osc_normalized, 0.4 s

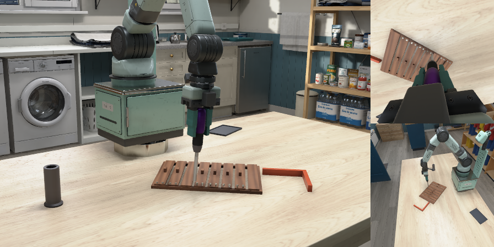R 422 -81 931, -4 -4 -100, -7 -100 4, 35. Camera 1345 -839 1243, -77 59 -24, 61 79 1

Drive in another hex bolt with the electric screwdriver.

[0.000, 0.006, -0.010, 0.050, -0.048, 0.000, 1.00]
